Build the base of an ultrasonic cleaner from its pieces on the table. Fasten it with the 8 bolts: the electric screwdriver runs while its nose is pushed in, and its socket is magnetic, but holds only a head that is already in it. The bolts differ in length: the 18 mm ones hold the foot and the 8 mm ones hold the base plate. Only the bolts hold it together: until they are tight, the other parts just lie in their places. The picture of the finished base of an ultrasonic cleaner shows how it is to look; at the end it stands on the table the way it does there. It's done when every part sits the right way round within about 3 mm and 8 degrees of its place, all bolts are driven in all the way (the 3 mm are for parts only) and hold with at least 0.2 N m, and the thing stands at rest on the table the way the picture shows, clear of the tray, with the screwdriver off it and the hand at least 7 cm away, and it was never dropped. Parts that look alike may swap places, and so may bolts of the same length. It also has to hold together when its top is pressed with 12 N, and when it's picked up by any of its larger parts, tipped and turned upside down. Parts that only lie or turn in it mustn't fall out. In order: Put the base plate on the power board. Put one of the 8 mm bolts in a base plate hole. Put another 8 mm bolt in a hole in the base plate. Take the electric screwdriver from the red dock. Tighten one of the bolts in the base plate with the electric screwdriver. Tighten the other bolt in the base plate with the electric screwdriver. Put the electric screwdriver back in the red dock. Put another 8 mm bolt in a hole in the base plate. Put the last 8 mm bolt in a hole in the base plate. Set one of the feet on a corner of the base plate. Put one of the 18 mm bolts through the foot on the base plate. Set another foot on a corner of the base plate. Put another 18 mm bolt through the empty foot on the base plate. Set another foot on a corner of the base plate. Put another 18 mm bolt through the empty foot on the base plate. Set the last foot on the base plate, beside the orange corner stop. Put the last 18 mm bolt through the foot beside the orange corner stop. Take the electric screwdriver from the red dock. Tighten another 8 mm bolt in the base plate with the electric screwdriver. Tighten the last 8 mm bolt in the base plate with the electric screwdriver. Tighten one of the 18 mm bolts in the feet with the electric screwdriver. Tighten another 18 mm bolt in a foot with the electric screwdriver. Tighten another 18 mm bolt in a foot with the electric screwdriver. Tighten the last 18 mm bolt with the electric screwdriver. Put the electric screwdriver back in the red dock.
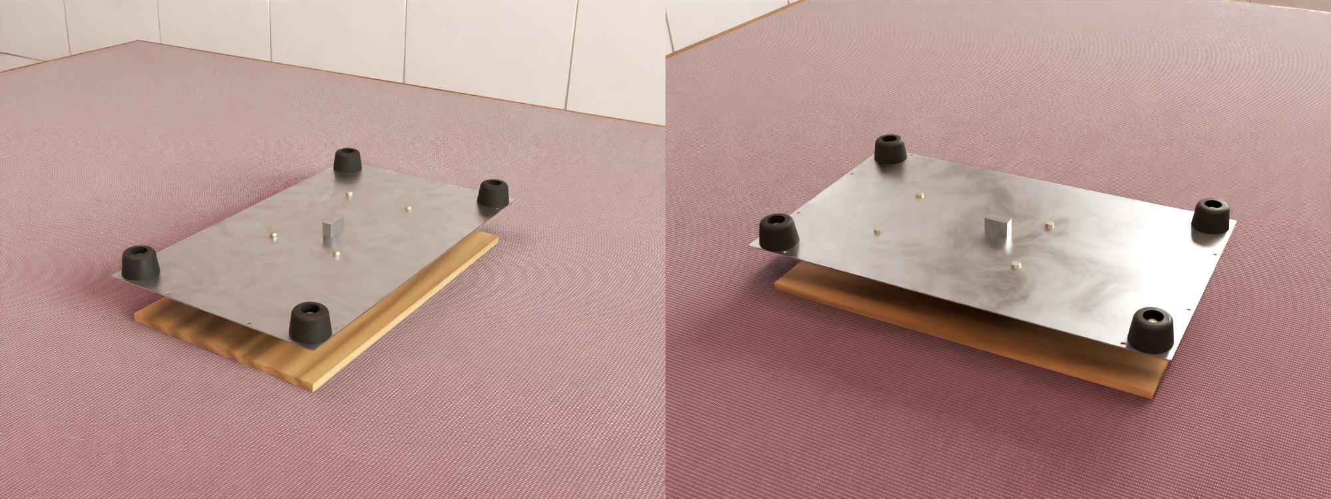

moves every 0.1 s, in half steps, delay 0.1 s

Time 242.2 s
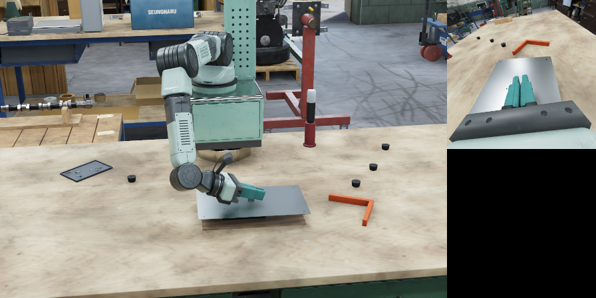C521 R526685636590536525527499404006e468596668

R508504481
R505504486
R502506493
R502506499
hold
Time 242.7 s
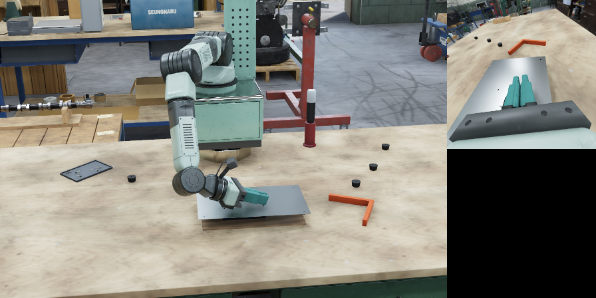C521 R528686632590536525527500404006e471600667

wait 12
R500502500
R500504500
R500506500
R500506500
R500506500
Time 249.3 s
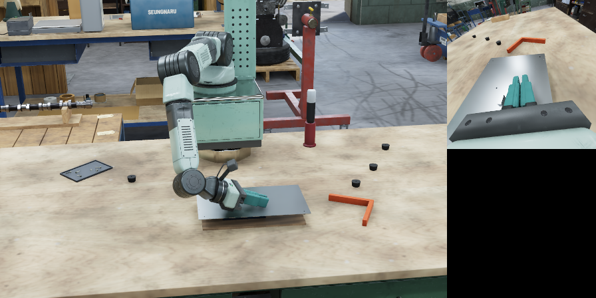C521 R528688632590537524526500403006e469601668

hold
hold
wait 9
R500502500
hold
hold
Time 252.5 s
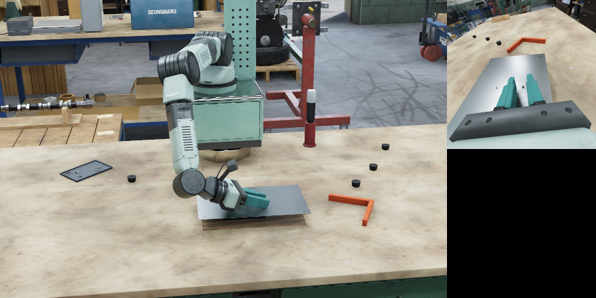C521 R528688632590537524526500403024e469601668

Re494500502
hold
hold
hold
hold
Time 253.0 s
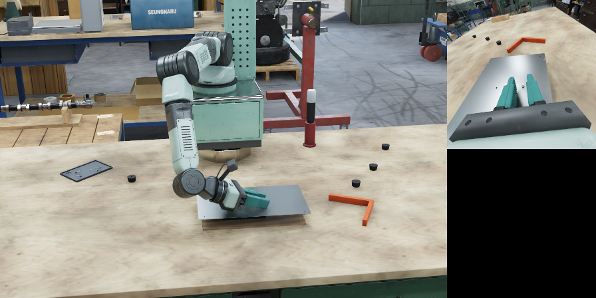C521 R528688632590537524526500403024e468602668

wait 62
R500486500
R498466501500500500505
R501444514500490503500
R505428534498474507506
R513418553496462511500
R517418570494454512504
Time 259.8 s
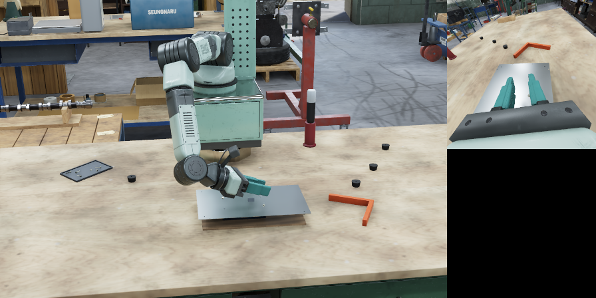C521 R529677636586539532535500406030e470590669

R521420574492450513500
R523426570492448513504
R529434571491446512500
R535440573490446510503
R537446572489446508500
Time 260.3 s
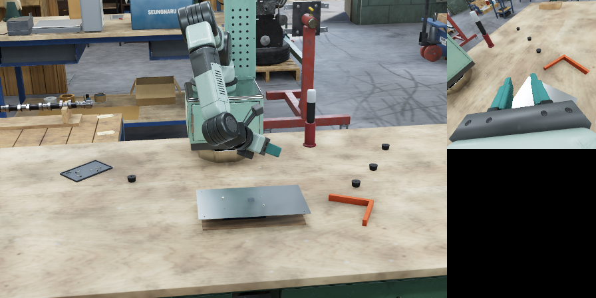C521 R536654657555553564576500435041e488563675

R537446572487444510504
R545450569486446508500
R556452568486446505504
R563458563487450502500
R566462558486450501503
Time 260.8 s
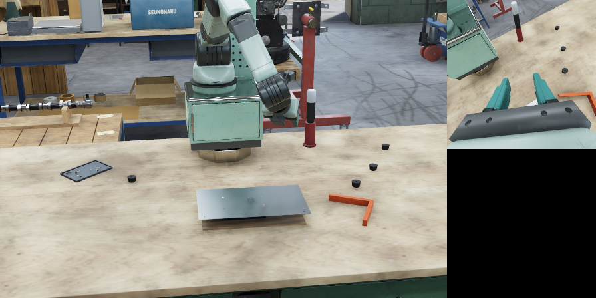C521 R549640676515565575598500480049e507549686

R569464551486450501500
R573460547486448501504
R563464547486448498500
R551470551484446495504
R543476550485446494500
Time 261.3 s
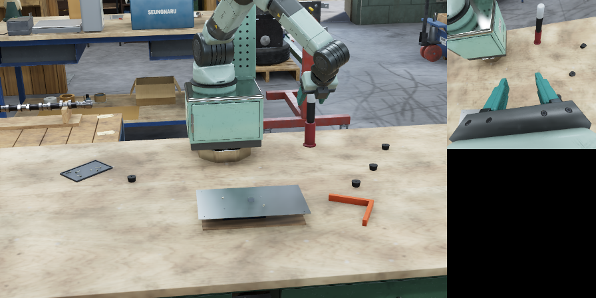C521 R566631689484574565597500524056e521545694

R541476551485444494500
R540478553486444491500
R541480557486442488500
R540484560489442488500
R537488559490446487505e519486536
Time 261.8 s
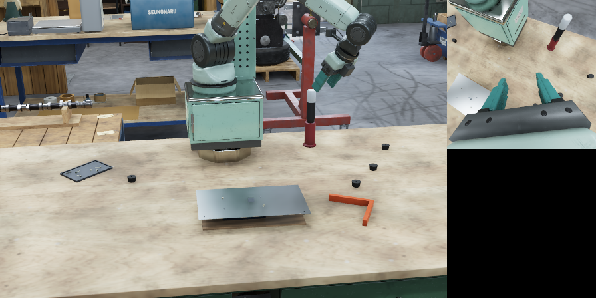C521 R577625704462584538571500570060e531540707

R536490561492446486500
R535492559494444485500
R533496560495444484497
R534498565497444482500
R528502567498444484500
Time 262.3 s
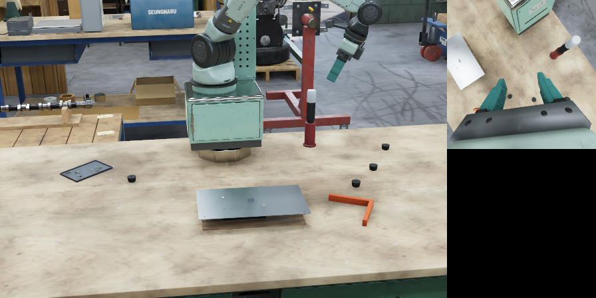C521 R588622722462592508520500598065e536535720

R522504569500444483500
R511508572502444483500
R502512569502444483500
R494516575505444484500
R488518574508446484500
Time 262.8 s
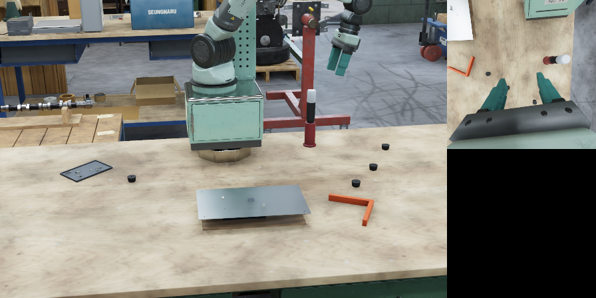C521 R591625742478597492467500594062e534530728

R481524574509444486500
R476530571510444487500
R468538567513444488500e489494498
R461546567514446489500
R460548563513450490500
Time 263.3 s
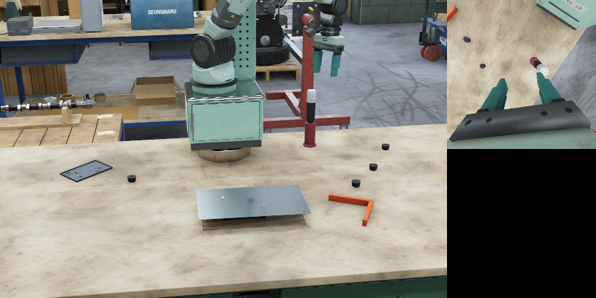C521 R584633761495600494424500564062e531528730

R465542554511456492500
R477536535508472497500
R489528516504488499500
R497518502
hold
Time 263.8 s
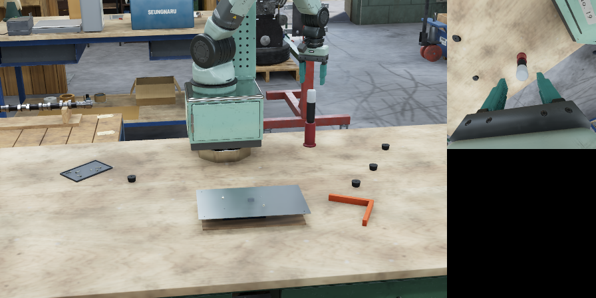C521 R578643771500600500409500541062e534529730

R500502500
hold
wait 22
R500504500
R498514501498500501500
R498528501
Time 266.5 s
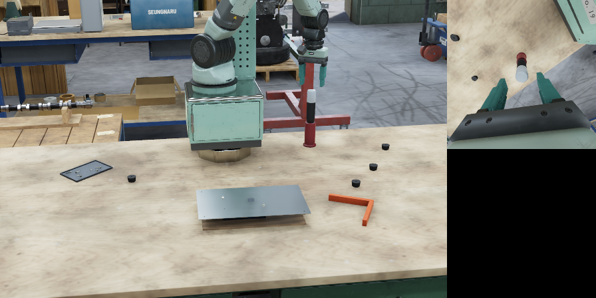C521 R578645771500600500409500541062e535530730

R501544502
R501556502500500500494
R500560500
R500556500500500500489
R500548500
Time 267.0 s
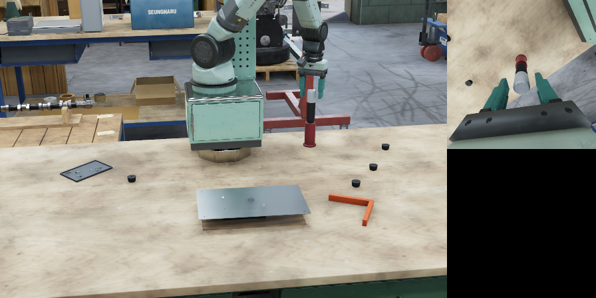C521 R578658771499600500409499541049e547537732

R500534500499500498494
R500520500
R498512501500500500460
R500504500500500500460
R500502500500500500490
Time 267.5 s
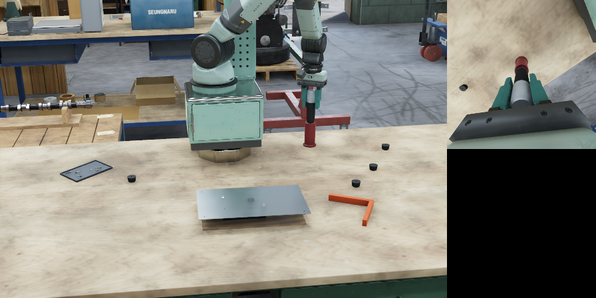C521 R578665771500600499409500541031e550539734

R500502500500500500490
R500502500500500500490
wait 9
Re496492518
hold
hold
hold
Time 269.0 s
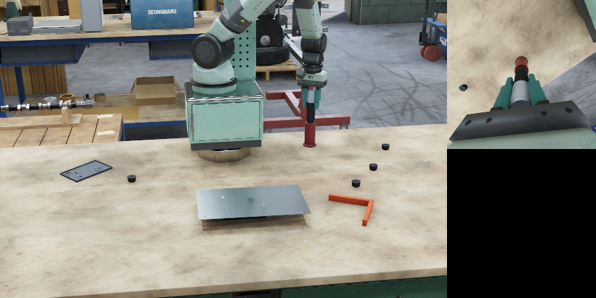C521 R578665771500600499409500541031e550538736

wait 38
R500500500
R499484498
R498464497
R500432497
R503408498
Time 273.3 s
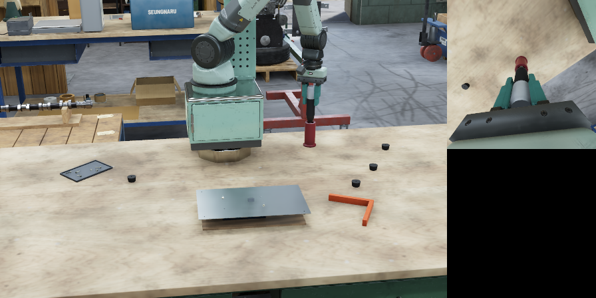C521 R577660771499600499409500541031e547536735

R502400499503502500500
R497400500
R487426467500510500500
R476462425500520500500
R473486405500526500500
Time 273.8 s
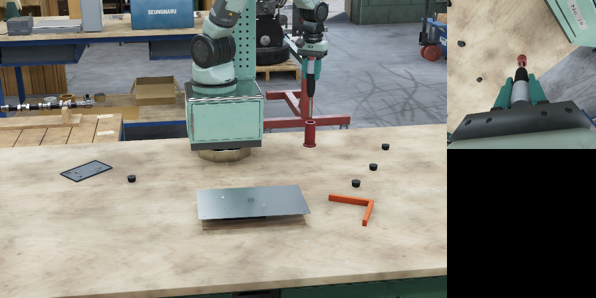C521 R575636763500600501412500548031e522523732

R474498399500528500500
R473500398500528500500
R471496399498528501500
R474494402498528501500
R475492401500528500500
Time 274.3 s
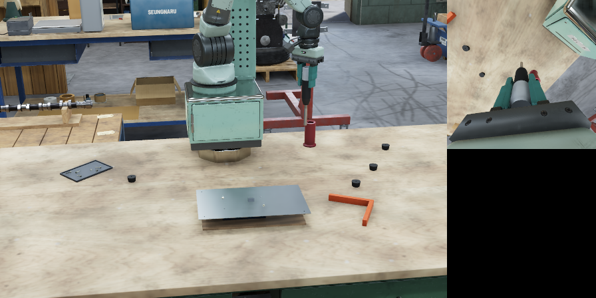C521 R567636736500600501428499570031e509520730

R475496401500528500500
R474498396498528501500
R470498397498528501500
R467498400499526498500
R465502401499528498500
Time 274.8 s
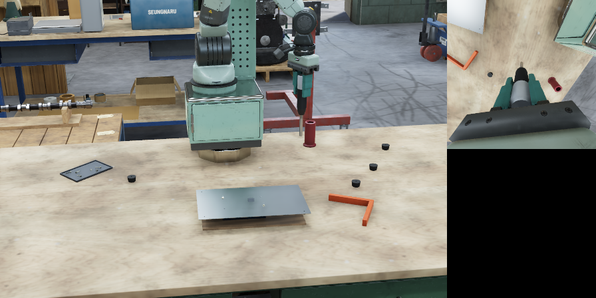C521 R560635708500600501449499586031e502521724

R468506404498528501500
R468514404498528501500e485520451
R468520404500528500500
R464520402500528500500
R458518401500528500500
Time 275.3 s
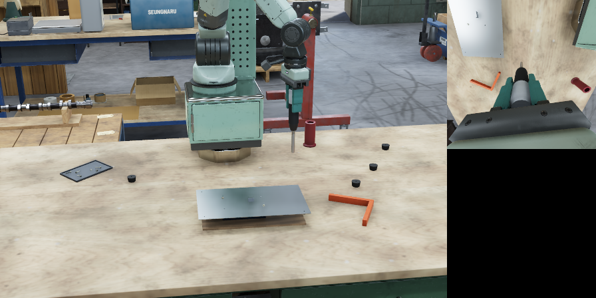C521 R550639681500600501473499596031e498527711

R454518402498530501500
R456520408498528501500
R457520407500528500500
R459516409499528498500
R459518406497528500500
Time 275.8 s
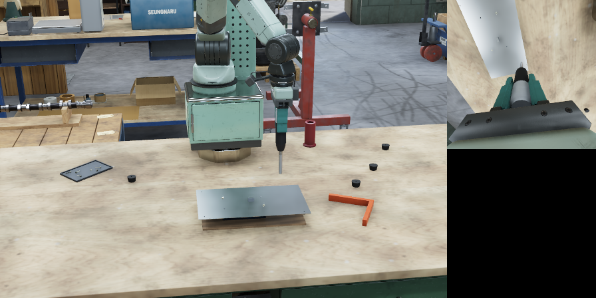C521 R538645655500600501501499600031e493535699

R463520405498528501500
R469518416500524500500
R473514428500522500500
R480510447500516500500
R490506467499510498500
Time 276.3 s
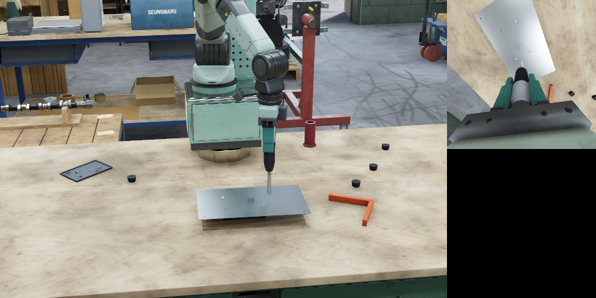C521 R530650634500600501522499597031e491545688

R494502485
R499500496498502501500
hold
hold
hold
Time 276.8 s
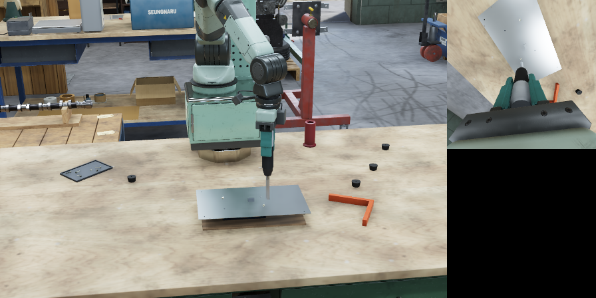C521 R529650632500600500525500597031e491546687

R500498500
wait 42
R496502501
R490510500
R487514502
R488510501
R494506499
R497508500
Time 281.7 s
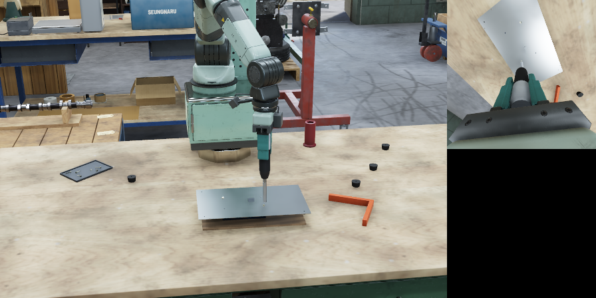C521 R527653632500600500525500597031e490546687

R500506500
hold
hold
R500498500
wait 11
R500500500
hold
R500500500
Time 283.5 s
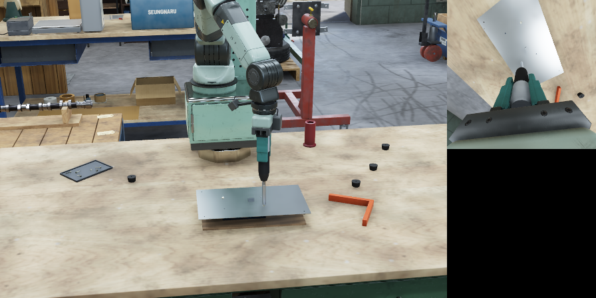C521 R526655632500600500525500597031e490547686

R500500500
hold
R500500500
R500502500
hold
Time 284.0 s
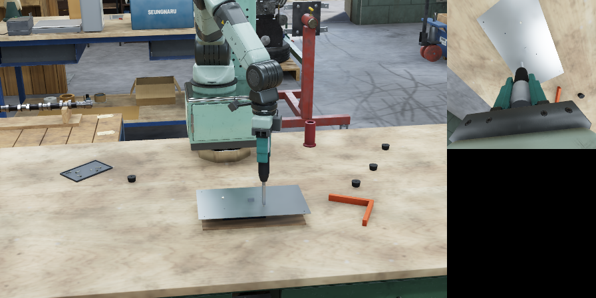C521 R526655632500600500525500597031e490547686

hold
hold
hold
hold
hold
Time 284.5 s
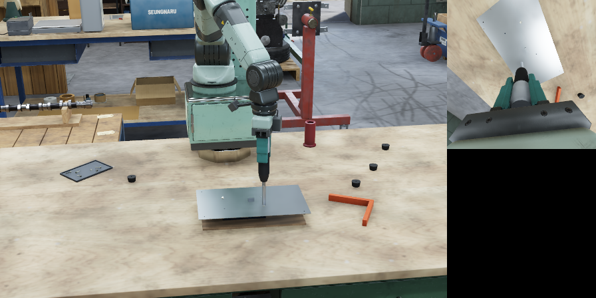C521 R526655632500600500525500597031e490547686

hold
hold
hold
hold
hold
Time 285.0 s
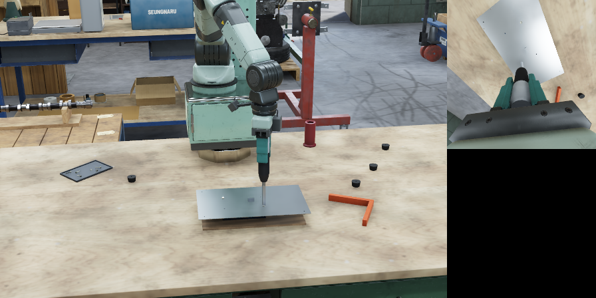C521 R526655632500600500525500597031e490547686

Re523492508
hold
hold
hold
hold
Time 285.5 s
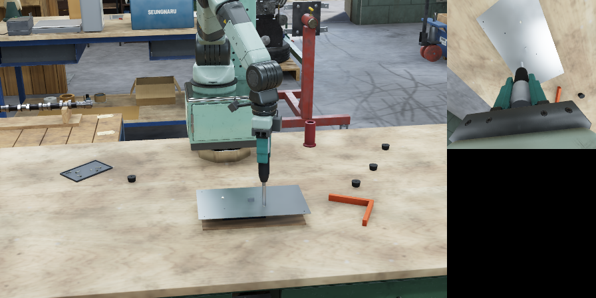C521 R526655632500600500525500597031e493546687

hold
hold
hold
hold
hold
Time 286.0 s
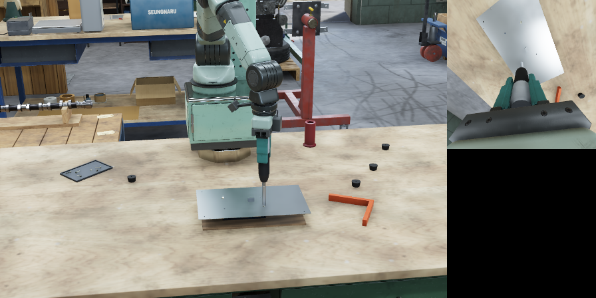C521 R526655632500600500525500597031e493546687

hold
hold
hold
hold
hold
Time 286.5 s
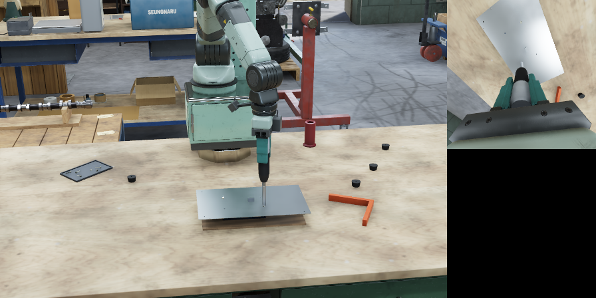C521 R526655632500600500525500597031e493546687

R498500501
hold
R498500501500500500500
hold
R498500501
